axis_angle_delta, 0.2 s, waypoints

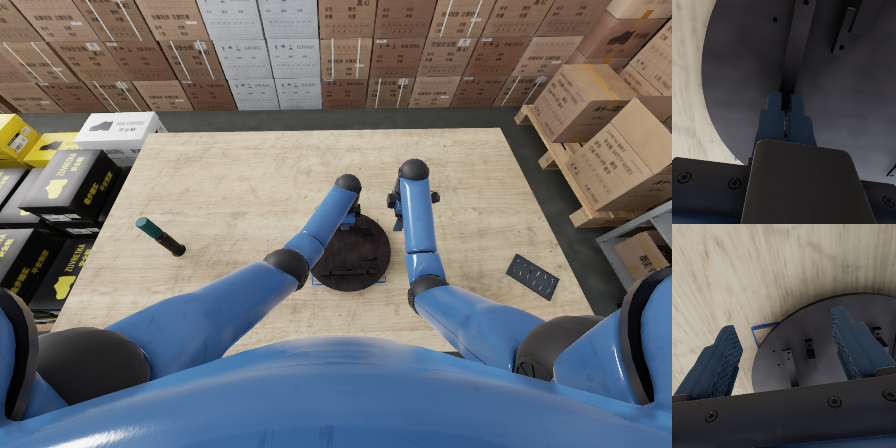R 550 -216 111, 0 0 -100, -100 0 0, 80. L 559 -45 44, 0 0 -100, -100 -2 0, 7. Base. Camera 97 -1 856, 50 -1 -87, -2 -100 0

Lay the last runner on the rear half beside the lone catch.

left position: 0.0 0.0 -0.4; gripper: 0.0
base: 0.0 0.0 0.0
